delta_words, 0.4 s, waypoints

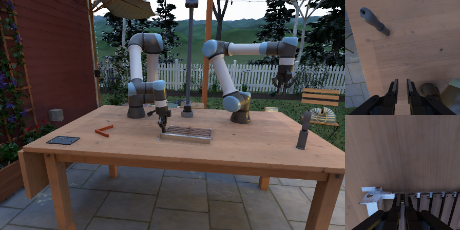R -50 426 1138, 9 100 1, 25 -4 97, 6. L 659 180 1158, 1 100 1, -97 0 24, 18. Camera 470, 0 28 96, 100 -1 0

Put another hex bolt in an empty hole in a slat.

R left 1 down 4 close 6 L right 0
